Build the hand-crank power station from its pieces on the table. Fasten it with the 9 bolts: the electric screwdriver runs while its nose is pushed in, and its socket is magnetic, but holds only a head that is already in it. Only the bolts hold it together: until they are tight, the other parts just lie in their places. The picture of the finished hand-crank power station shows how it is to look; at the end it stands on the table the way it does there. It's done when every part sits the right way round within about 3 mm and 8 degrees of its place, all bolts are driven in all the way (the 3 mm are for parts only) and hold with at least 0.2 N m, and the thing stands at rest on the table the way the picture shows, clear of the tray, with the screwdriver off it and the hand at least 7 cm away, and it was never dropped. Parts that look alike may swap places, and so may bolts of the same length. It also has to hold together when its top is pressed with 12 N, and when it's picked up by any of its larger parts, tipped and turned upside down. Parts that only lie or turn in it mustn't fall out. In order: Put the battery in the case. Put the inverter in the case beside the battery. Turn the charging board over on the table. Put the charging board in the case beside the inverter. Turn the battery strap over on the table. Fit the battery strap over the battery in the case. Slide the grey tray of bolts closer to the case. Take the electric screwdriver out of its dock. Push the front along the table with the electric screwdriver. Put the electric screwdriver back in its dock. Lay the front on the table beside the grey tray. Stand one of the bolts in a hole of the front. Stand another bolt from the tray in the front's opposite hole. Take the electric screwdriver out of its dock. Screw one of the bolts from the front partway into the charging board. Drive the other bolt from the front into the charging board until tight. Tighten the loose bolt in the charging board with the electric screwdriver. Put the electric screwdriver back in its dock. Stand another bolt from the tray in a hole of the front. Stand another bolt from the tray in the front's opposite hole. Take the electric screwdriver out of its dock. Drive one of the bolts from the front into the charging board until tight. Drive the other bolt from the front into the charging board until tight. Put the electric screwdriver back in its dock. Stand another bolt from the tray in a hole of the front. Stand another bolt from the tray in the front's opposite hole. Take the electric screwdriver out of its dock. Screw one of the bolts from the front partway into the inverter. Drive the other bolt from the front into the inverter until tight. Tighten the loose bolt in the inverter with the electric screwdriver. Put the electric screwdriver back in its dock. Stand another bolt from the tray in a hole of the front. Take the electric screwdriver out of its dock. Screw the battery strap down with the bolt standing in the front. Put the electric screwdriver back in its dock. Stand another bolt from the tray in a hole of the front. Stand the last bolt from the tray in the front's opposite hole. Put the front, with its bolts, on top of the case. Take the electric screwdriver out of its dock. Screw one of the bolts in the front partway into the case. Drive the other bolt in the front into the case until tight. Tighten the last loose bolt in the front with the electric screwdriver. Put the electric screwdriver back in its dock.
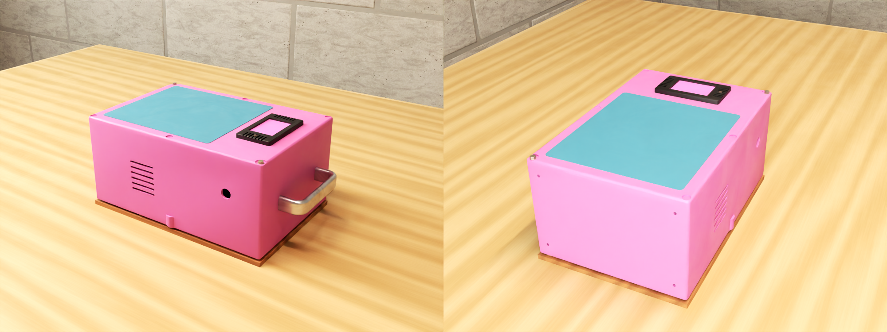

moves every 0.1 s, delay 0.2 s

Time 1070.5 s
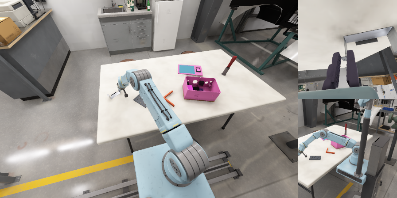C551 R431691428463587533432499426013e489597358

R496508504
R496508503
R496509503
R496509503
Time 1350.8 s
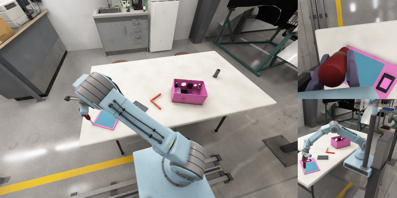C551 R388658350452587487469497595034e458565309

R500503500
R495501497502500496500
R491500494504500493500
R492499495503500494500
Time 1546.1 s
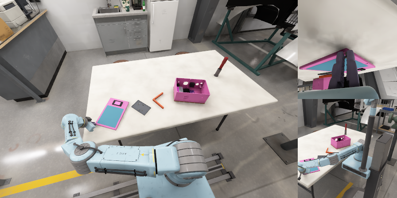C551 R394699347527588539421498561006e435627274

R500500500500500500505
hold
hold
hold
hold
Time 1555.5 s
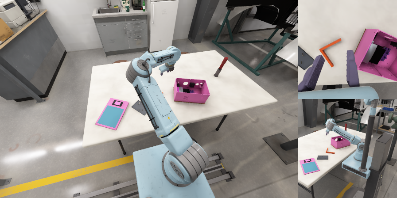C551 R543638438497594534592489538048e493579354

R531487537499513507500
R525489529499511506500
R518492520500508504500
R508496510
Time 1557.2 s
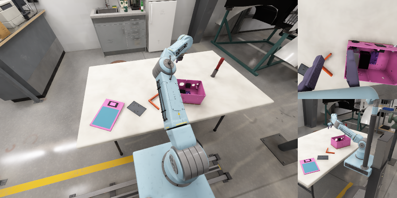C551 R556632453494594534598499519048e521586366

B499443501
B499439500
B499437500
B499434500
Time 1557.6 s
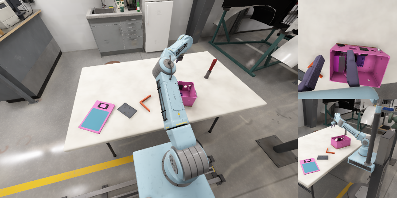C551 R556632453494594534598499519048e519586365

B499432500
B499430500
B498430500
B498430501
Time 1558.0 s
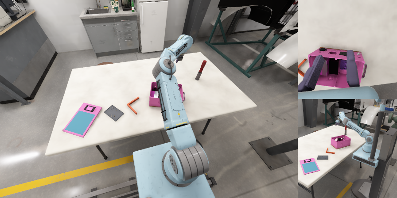C551 R556632453494594534598499519048e523586366

B499431501
B499433500
B499437500
B499441500
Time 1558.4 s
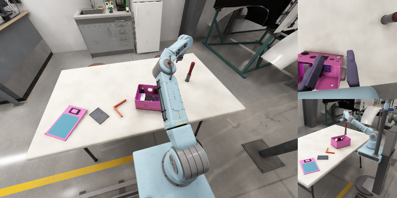C551 R556632453494594534598499519048e522586366

B499444500
B499448500
B499454500
B500461500
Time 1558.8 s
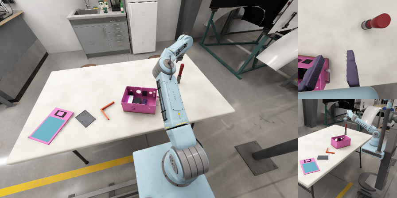C551 R556632453494594534598500519048e518587365

B500466501
B499473500
B499480500
B500488500
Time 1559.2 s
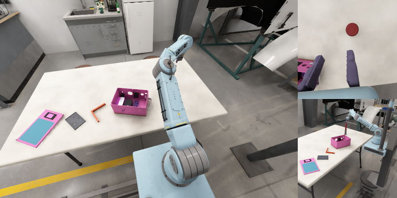C551 R556632453494594534598499519048e519587365

B500495500
hold
hold
hold
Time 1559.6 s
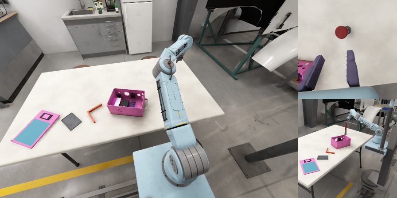C551 R556632453494594534598499519048e519586365

hold
hold
hold
hold
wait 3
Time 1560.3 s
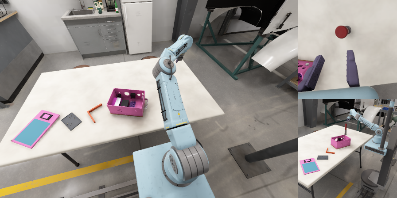C551 R556632453494594534598499519048e519586365

hold
R501503501501500500500
R503513504505500501500
R504521507507501501500
R503523508506501501500
R502519507504500501500
R502510504
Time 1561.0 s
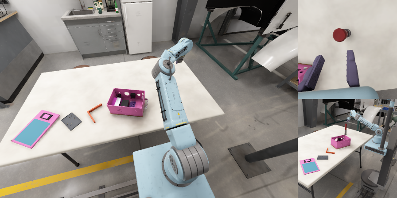C551 R557638455494591540598499518048e518589366

R500503501501500500500
R499500500
hold
hold
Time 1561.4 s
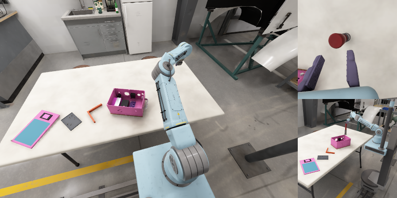C551 R558642457493590543598499518048e518591366

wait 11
R500505503
R499511507
R499513508
R499510505
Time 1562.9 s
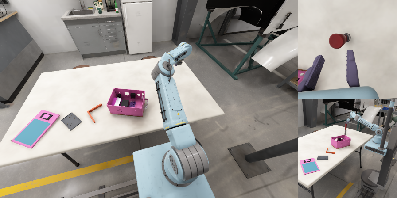C551 R558643458493590543598499518048e519593367

R500508503
R500509504
R500509505
R499508504
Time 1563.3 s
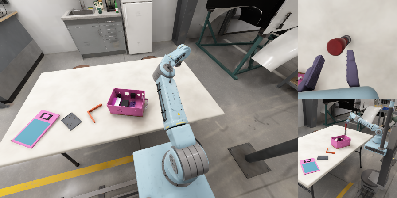C551 R557648460493590543598499518048e520596368

R499508504
R499509504
R499509504
R500508504
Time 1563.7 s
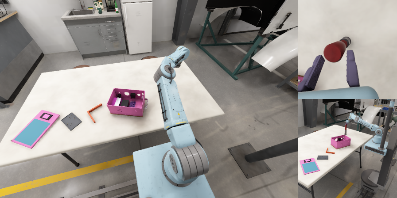C551 R557651462493590543598499518048e522599369

R500508504
R499508504
R499508504
R499508504
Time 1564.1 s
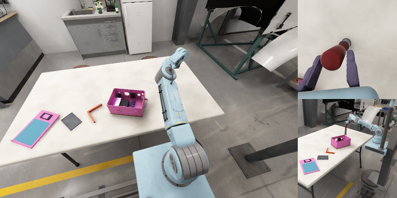C551 R557655464493590543598499518048e523602370

R499509503
R499508504
R499505503
R500502501
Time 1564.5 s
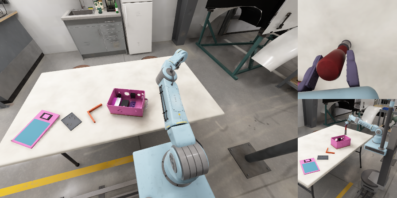C551 R556659465493590543598499518048e525605371

R500500500
hold
hold
hold
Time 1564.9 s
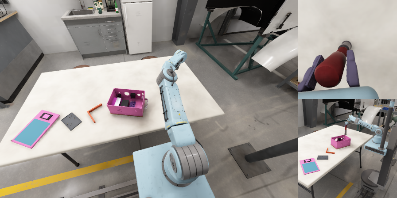C551 R556660466493590543598499518048e525605371

hold
R500500500500500501460
R500500500500500501460
R500500500500500500460
R500500500500500499465
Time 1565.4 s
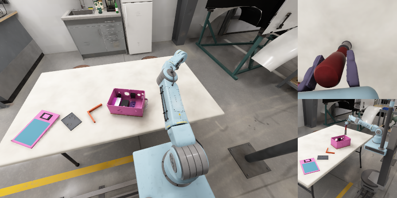C551 R556660466492590543598500518035e526605371

hold
hold
hold
hold
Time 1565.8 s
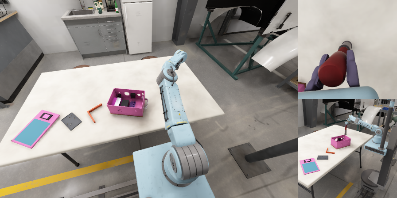C551 R556660466492590543598500518035e526605371

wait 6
R501499500
R501495500
R501489500
R501484500e499495499
R500481500
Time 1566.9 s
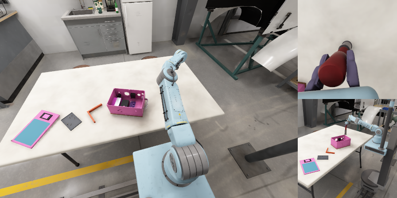C551 R556658466493590543598499518035e526604370

R499476500
R500468500
R501463500
R501461500
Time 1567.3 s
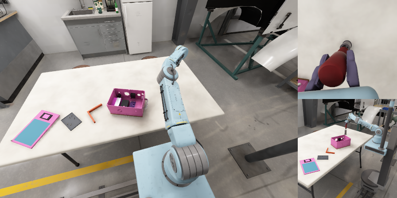C551 R556648466493590543598499518035e526600370

R500466499
R499475499
R499486500
hold
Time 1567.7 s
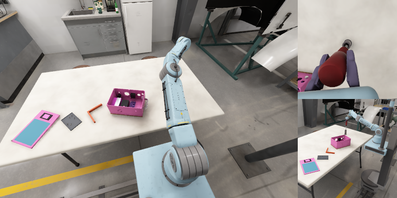C551 R556634466493590543598499518035e529593369

hold
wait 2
R500499500500500501500
hold
hold
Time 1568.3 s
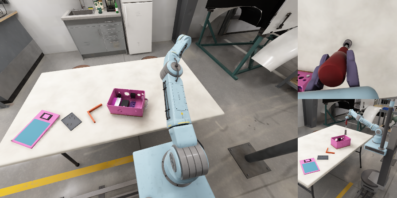C551 R556633466493590543598499518035e530593369

R500499499
hold
hold
hold
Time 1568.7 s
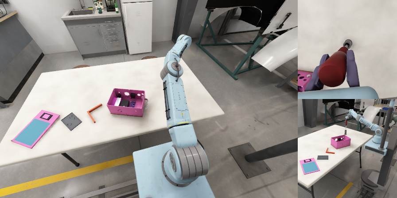C551 R556633466492590543598500518035e530593369

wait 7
B500501500
B500506500
B501513500
B501521500
B500528500
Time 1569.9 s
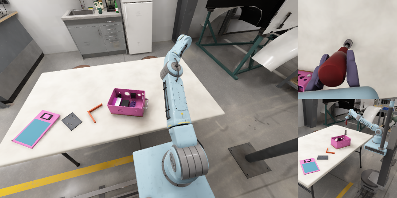C551 R556633466492590543598500518035e529593369

B500535500
B501541500
B501548499
B501553499
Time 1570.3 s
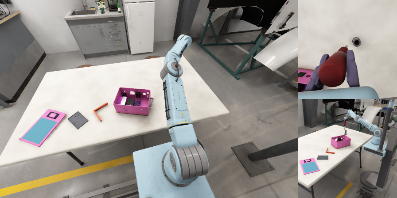C551 R556633466492590543598500518035e529593369

B501558500
B501562500
B501565500
B501567499
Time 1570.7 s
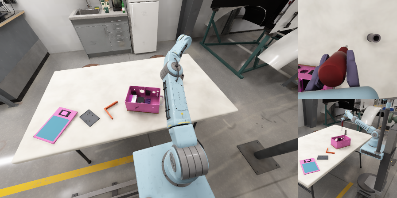C551 R556633466492590543598500518035e530593369

B501568499
B501569500
B501570500
B501569500
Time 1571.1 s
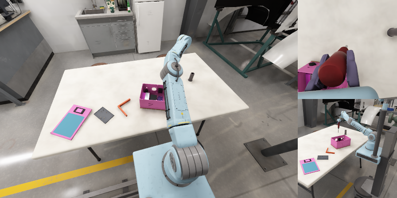C551 R556633466492590543598500518035e529593369

B501567499
B501564499
B501561500
B501557500
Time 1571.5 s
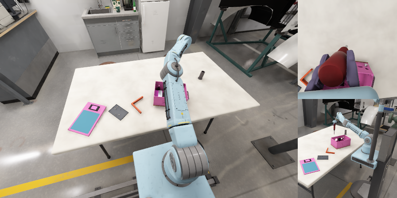C551 R556633466492590543598500518035e530593369

B501552500
B501546499
B500540500
B500533500
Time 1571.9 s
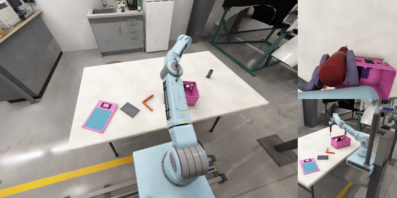C551 R557633466492590543598500518035e530593369

B501527500
B501519500
B500512500
hold
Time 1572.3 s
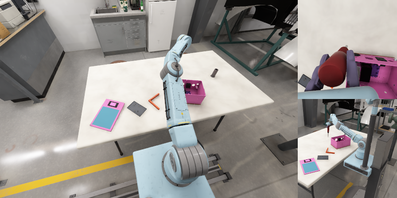C551 R557633466492590543598500518035e530593368

hold
hold
hold
hold
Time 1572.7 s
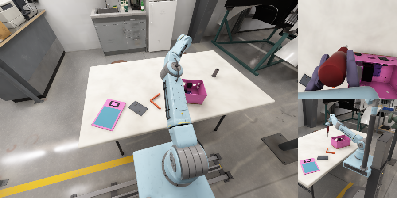C551 R556633466492590543598500518035e530593368

hold
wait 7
R497499498500499500500
R489500491499497499500
R478501483499494499500
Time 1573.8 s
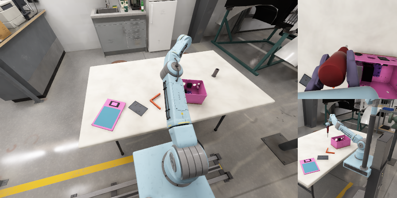C551 R556633465492590543598500518034e529593368

R466502476498491498500
R459503472497489498500
R456502470497488497500
R455502469497487498500e456484479
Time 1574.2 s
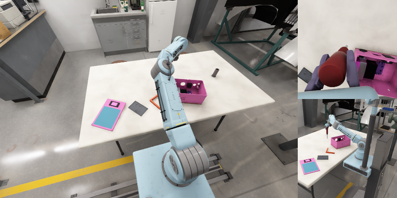C551 R541634455489591539595497533034e512586363

R454503468497487498500
R455504469497487498500
R454505468497487498500
R453506468498487498500
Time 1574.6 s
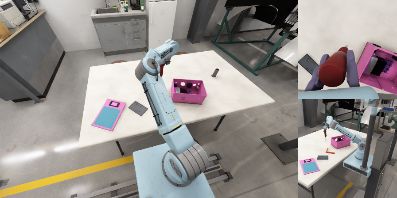C551 R524636443486593534587495548034e494579354

R454506469498487499500
R454505469498486499500e472490474
R455504468498486499500
R455504468498487499500
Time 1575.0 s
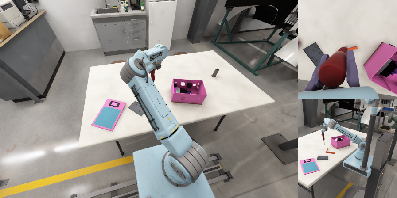C551 R502639428482594528574495567034e481573343

R456502468498487499500
R457502469498487499500
R455503469498487500500
R455503469499487500500e482495473
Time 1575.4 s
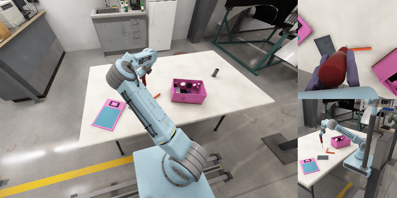C551 R483641415478595522560496580034e472568331

R456503469499486500500
R456503469499487501500
R456503469499487501500
R455503469499487501500
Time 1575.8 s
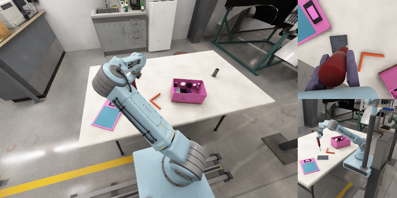C551 R466642403475595517545496589034e465565319

R454502468499486501500e486499475
R455503468500487501500
R455505468500487501500
R456506468500487501500
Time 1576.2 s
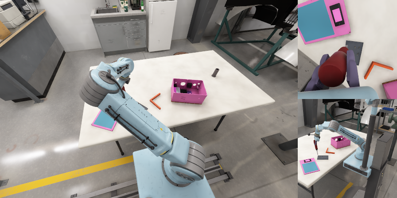C551 R444644388470595510524497597034e459565309

R456505469500486502500
R455505469500487502500
R456504470500487502500
R455505469500487502500e489507483
